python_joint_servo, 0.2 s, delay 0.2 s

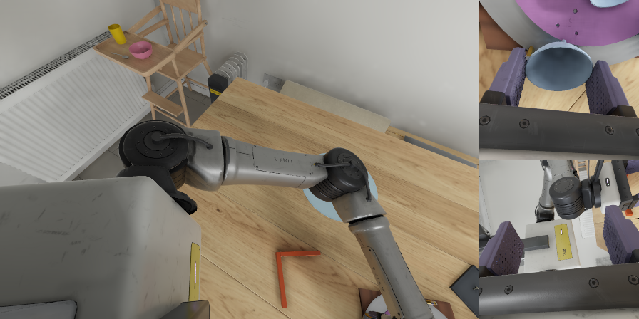R joints 49 38 -26 73 135 -95 17, 561 -261 260, -23 97 -8, 6 -7 -100, 88. L joints 72 4 -89 90 -117 85 -112, 480 -109 64, 16 -7 -98, -31 -95 2, 67. Torso joints 502. Base. Camera 165 65 634, 4 49 -87, 100 -8 0
right.servo_j([0.862, 0.669, -0.460, 1.278, 2.356, -1.663, 0.292])
right.gripper.move(0.088)
left.servo_j([1.262, 0.064, -1.555, 1.563, -2.038, 1.477, -1.947])
left.gripper.move(0.067)
torso.move(0.502)
base.move(0.000, 0.000, 0.000)

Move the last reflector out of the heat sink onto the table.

right.servo_j([0.862, 0.668, -0.460, 1.281, 2.356, -1.661, 0.294])
left.servo_j([1.254, 0.073, -1.563, 1.558, -2.042, 1.474, -1.951])
left.gripper.move(0.057)
